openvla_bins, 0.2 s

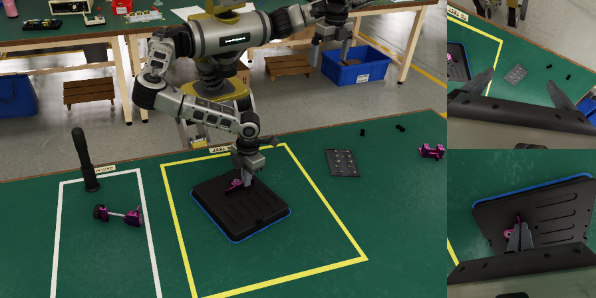R 70 101 1196, 0 80 59, 55 50 -67, 2. L 345 -295 1260, 0 80 60, 90 -26 35, 110. Base. Camera 841, 0 -80 -60

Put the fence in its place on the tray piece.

127 127 128 128 128 128 39 128 128 128 128 128 128 255 128 128 128
